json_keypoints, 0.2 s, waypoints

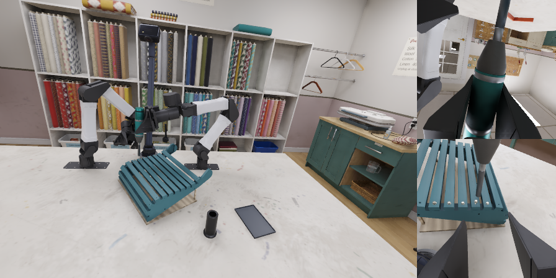R 90 -64 143, 88 26 -41, 42 -82 39, 62. L 159 -26 242, 24 -95 -21, 97 24 0, 37. Camera 990 135 556, -91 18 -37, 15 98 11
{"right": {"points": [-15.6, -94.7, 192.3, 72.4, -30.5, 127.5, 106.7, -97.5, 159.0]}, "left": {"points": [129.8, 87.7, 267.8, 186.3, -18.9, 242.3, 130.8, -32.9, 242.2]}}

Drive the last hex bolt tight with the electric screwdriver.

{"right": {"points": [-15.4, -94.8, 192.2, 72.6, -30.7, 127.4, 106.8, -97.6, 158.9]}, "left": {"points": [132.1, 88.4, 267.5, 179.1, -21.6, 242.1, 132.8, -31.2, 241.8]}}
